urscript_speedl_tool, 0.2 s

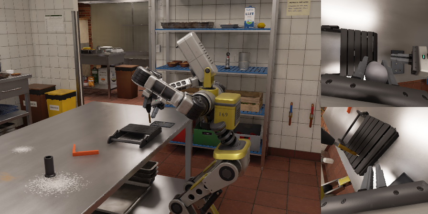R -51 572 2059, -34 70 -63, -58 37 73, 8. L -86 467 1940, -27 88 39, 54 -19 82, 34. Base. Camera 653, 0 24 97, 100 1 0

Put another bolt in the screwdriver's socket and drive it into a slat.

speedl(in_tool([-0.073, 0.006, -0.039, -0.61, -0.55, 1.53]), a=5) # right
rq_move(235) # right
speedl(in_tool([-0.100, 0.094, -0.037, 0.40, -0.04, 0.18]), a=5) # left
rq_move(198) # left
set_base([0.000, 0.000, 0.00])
